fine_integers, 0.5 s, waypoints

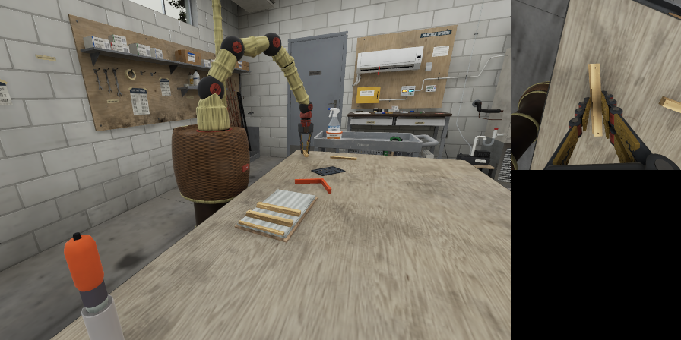R 382 503 807, 0 1 -100, 93 36 1, 21. Base. Camera 716 -966 1141, -41 86 -29, 91 42 -3
38229,50257,80685,-17800,-25877,-124,2147,0,0,0

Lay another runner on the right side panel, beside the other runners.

40830,31083,85335,-15251,-27487,61,1596,0,-3,1
